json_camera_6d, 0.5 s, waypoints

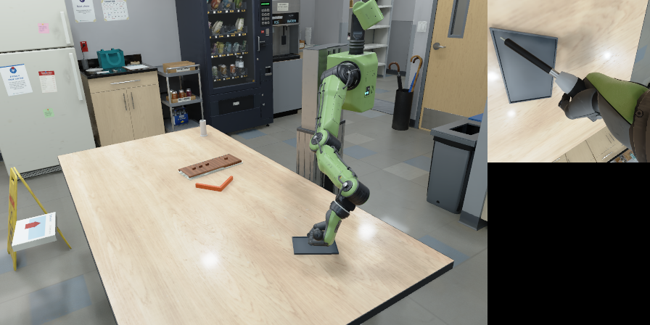R 190 241 1190, -88 26 40, 16 95 -26, 0, tips 35 64 103, 20 38 67, 5 37 66, -10 35 60. Base. Camera 778, -4 -92 -40
{"arm": {"position": [0.190, 0.241, 1.190], "rotation": [0.452, 0.166, 0.877, 0.160, 0.952, -0.262], "gripper": 0.000, "thumb": [0.035, 0.064, 0.103], "index": [0.020, 0.038, 0.067], "middle": [0.005, 0.037, 0.066], "ring": [-0.010, 0.035, 0.060]}, "base": [0.000, 0.000, 0.000]}

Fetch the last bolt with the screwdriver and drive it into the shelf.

{"arm": {"position": [0.191, 0.213, 1.175], "rotation": [0.453, 0.168, 0.876, 0.141, 0.956, -0.257], "gripper": 0.000, "thumb": [0.035, 0.065, 0.101], "index": [0.020, 0.044, 0.057], "middle": [0.005, 0.047, 0.059], "ring": [-0.011, 0.044, 0.053]}, "base": [0.000, 0.000, 0.000]}
